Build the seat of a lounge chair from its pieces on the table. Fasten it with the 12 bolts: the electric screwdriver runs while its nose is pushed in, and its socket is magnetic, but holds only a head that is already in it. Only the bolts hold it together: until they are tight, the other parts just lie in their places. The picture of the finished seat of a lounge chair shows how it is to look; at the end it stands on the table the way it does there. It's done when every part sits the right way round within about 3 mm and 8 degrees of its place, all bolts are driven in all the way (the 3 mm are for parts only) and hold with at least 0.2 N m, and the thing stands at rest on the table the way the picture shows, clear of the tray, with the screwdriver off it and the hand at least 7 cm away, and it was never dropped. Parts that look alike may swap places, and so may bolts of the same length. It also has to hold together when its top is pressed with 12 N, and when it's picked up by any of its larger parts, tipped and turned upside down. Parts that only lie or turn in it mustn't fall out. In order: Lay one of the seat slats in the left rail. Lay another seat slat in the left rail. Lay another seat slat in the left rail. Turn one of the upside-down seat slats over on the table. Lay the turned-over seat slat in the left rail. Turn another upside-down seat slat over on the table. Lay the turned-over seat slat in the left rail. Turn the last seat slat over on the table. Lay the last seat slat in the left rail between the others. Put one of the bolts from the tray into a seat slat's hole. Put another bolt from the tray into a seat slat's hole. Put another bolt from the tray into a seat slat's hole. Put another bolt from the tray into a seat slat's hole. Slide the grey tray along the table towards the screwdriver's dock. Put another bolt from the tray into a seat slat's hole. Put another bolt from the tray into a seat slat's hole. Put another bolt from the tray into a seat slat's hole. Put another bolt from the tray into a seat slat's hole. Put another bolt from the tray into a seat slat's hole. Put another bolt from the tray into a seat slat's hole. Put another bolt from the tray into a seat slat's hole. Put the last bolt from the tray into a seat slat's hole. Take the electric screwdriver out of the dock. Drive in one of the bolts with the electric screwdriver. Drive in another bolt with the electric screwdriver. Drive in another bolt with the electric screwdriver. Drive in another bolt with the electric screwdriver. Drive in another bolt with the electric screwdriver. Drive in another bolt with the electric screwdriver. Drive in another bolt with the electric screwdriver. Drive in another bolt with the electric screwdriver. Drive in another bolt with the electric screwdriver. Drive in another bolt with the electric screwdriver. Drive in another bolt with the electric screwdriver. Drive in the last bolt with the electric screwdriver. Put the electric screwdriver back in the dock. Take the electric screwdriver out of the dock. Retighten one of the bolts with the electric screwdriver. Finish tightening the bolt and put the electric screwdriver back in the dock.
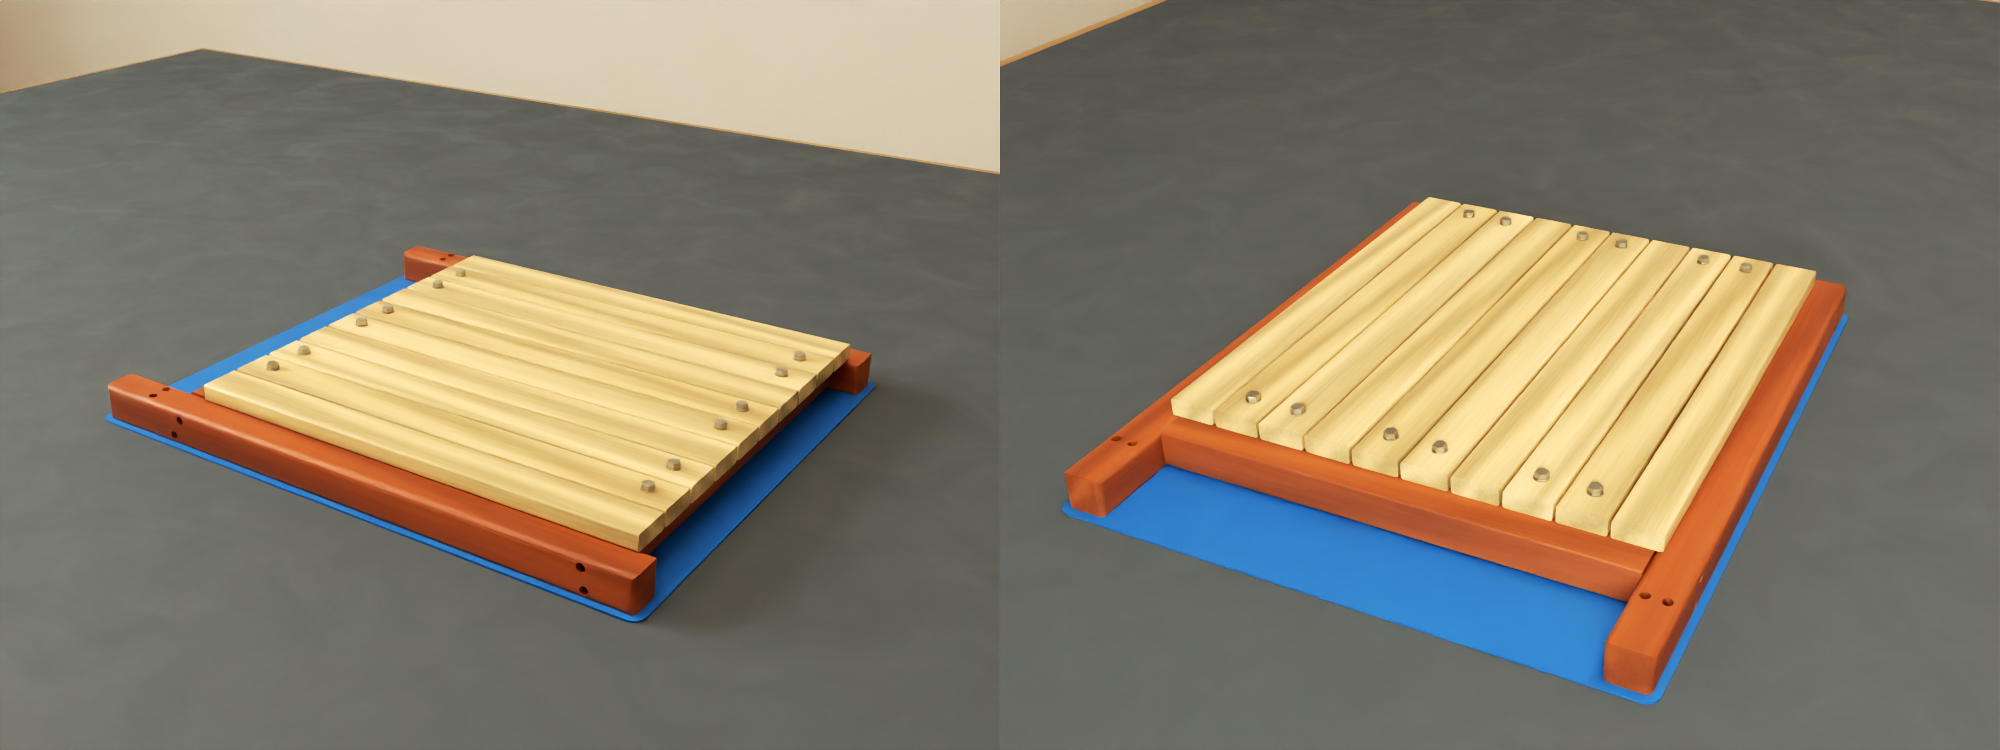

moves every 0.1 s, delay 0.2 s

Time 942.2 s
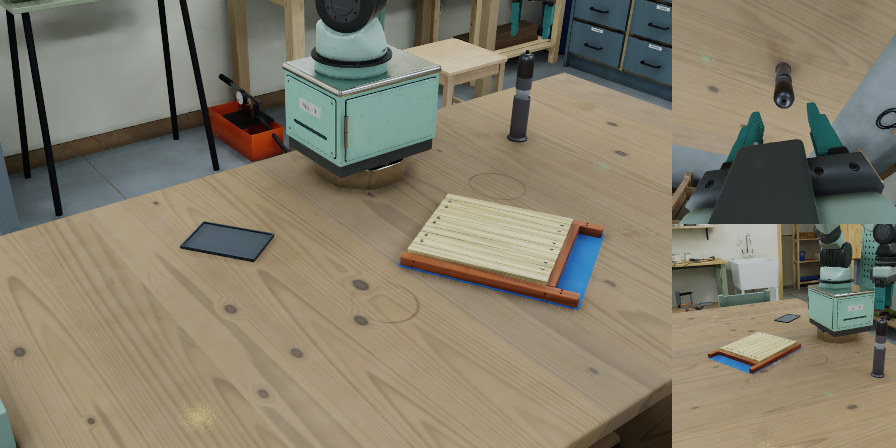C530 R606629689501600502409500542058e567529629

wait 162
R500501500
R500506500
R500512500499500500500
R500521500
R500529501499500501500
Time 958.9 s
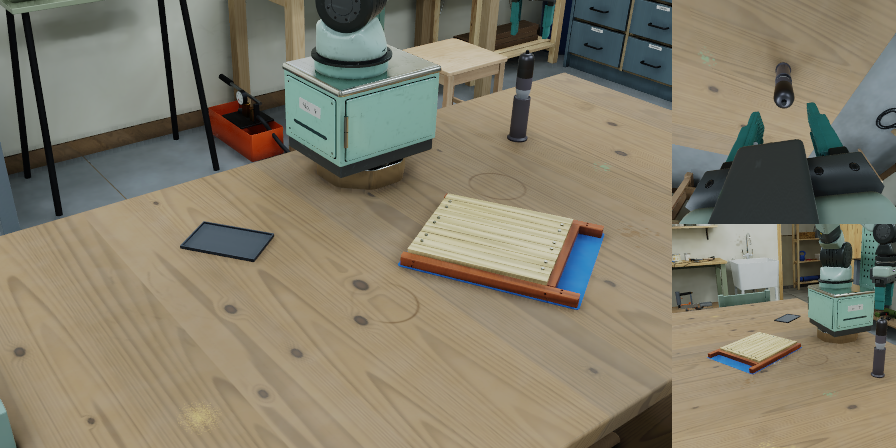C530 R606631689501600501409500542058e568530630

R500534500
R500535500
R500534500
R500531500500500500490
R500526500
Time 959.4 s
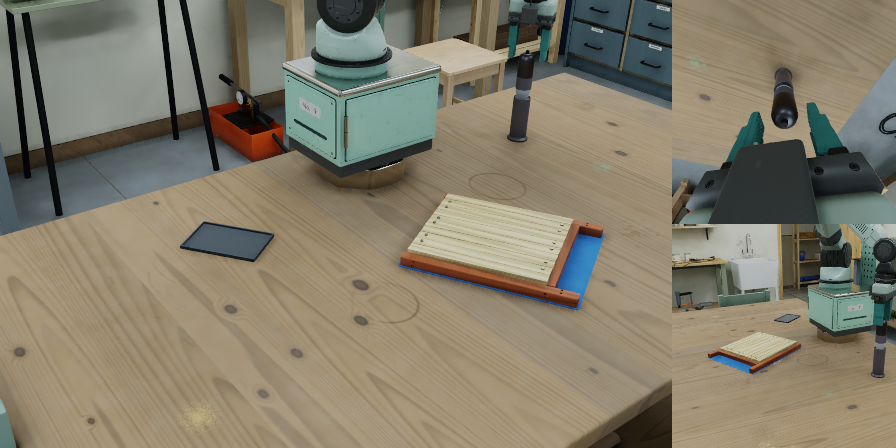C530 R606645689500600500409500542058e575537632

R500520500
R500513500
R500507500
hold
hold
